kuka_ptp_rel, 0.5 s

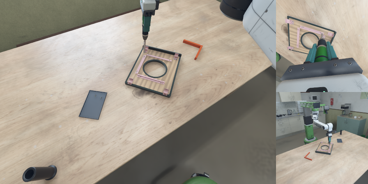R joints 39 90 -94 40 -86 87 -65, 971 -171 214, 1 1 -100, 91 -41 0, 31. Torso joints 414. Base. Head -31 59. Camera 500 160 560, 44 -27 -86, -52 -85 0

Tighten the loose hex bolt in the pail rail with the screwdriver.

PTP_REL {A1 -0.24, A2 -0.91, A3 -0.31, A4 -0.51, A5 -0.31, A6 -0.87, A7 -0.26}
GRIP(0.1)
